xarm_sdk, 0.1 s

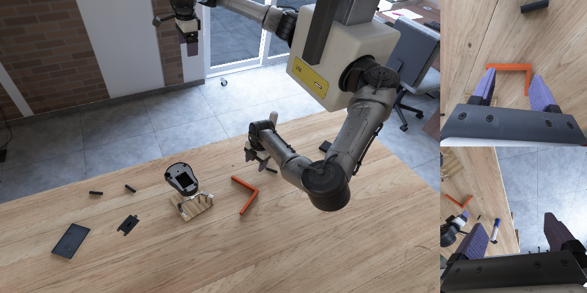R 484 -238 1232, 0 0 -100, 0 -100 0, 94. L 344 115 888, 0 0 -100, -35 94 0, 57. Base. Camera 750 667 1701, -28 -62 -73, -92 39 2
right.set_servo_cartesian([483.6, -238.3, 1231.6, -180.0, -0.1, 0.1])
right.set_gripper_position(850)
left.set_servo_cartesian([343.8, 115.2, 888.3, 179.9, 0.1, -159.4])
left.set_gripper_position(516)
base.move(0.0, 0.0, 0.0)

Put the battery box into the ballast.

right.set_servo_cartesian([483.4, -238.2, 1231.5, -179.9, -0.2, 0.1])
left.set_servo_cartesian([327.9, 91.8, 849.3, 180.4, 0.0, -157.4])
